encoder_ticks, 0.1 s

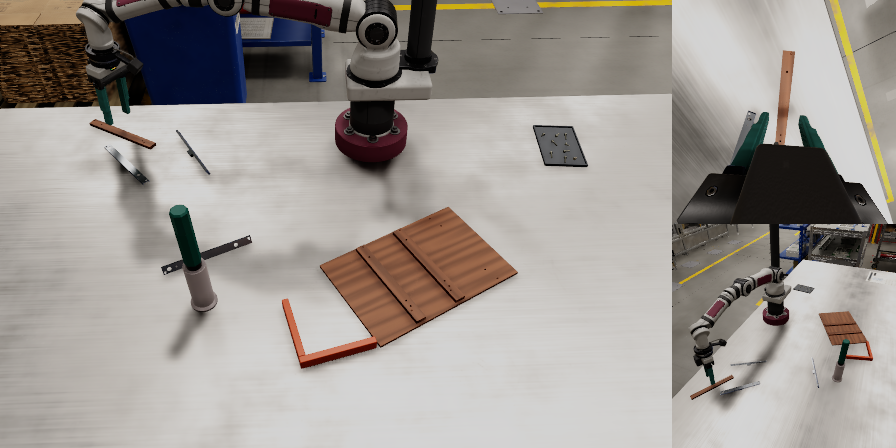R joints 94 73 33 -23 81 4, -43 -595 821, -1 -10 -100, -86 51 -4, 44. Camera 1082 -115 1591, -70 2 -72, 3 100 0
3119,2874,2423,1784,2970,2092,44

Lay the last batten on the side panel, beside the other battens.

3118,2877,2423,1785,2967,2093,44
